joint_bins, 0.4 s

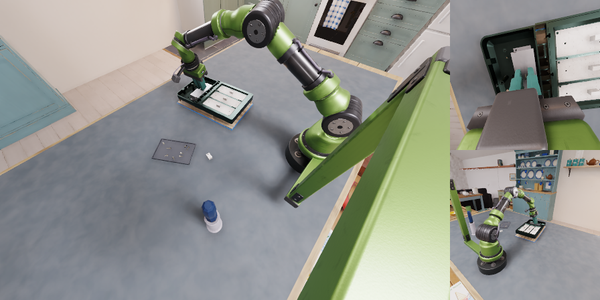R joints -15 52 -10 65 -32 75 74, 553 26 65, 5 -30 -95, -99 -15 0, 13. Camera 27 448 533, 36 -41 -84, -75 -67 0

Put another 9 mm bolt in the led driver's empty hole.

94 141 101 125 95 138 155 36
